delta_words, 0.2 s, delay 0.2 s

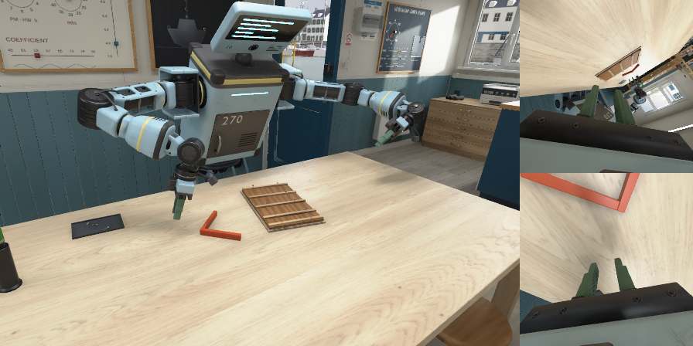R -245 496 889, -25 96 -8, 31 0 -95, 30. L 516 362 1300, -76 56 -32, -11 -60 -79, 28. Base. Camera 1321, 1 37 93, 100 -3 0

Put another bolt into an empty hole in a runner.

R left 85 down 1 near 9 tipnear 4 ccw 16 tipleft 3 L right 0
